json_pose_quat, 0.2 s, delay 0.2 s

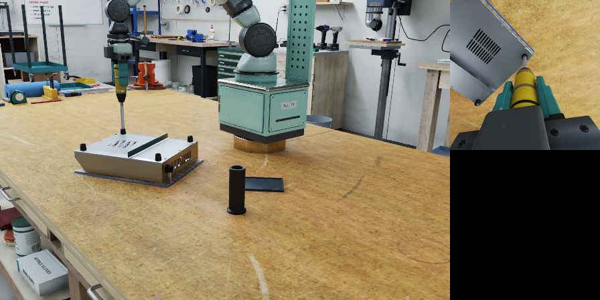R 431 -222 1007, 1 0 -100, -7 -100 0, 36. Camera 1094 1133 1217, -61 -74 -29, -78 63 1
{"arm": {"position": [0.431, -0.222, 1.007], "rotation": [0.000, -0.999, 0.033, -0.005], "gripper": 0.036}}

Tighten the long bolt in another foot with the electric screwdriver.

{"arm": {"position": [0.434, -0.226, 1.006], "rotation": [0.001, -0.999, 0.034, -0.003], "gripper": 0.026}}
